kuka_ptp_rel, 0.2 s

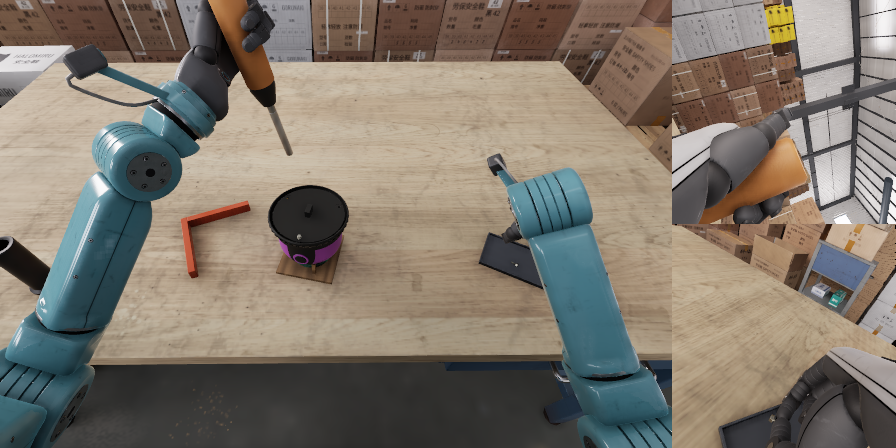R joints 32 17 -14 114 -15 -113 90, 533 -314 49, 31 11 -94, 17 -98 -6, 0, tips 18 38 106, 19 51 107, 7 43 69. L joints 43 19 -22 114 48 -20 103, 579 57 391, 11 -85 51, -99 -10 5, 0, tips 65 -96 78, 20 -28 80, 5 -27 68. Torso joints 213. Base. Head 0 50. Camera 186 0 502, 64 0 -77, 0 -100 0

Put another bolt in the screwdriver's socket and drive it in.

R: PTP_REL {A1 -0.43, A2 -0.56, A3 2.17, A4 2.19, A5 5.69, A6 3.04, A7 -2.85}
L: PTP_REL {A1 1.72, A2 -3.40, A3 -6.03, A4 -6.73, A5 1.92, A6 13.10, A7 -3.12}
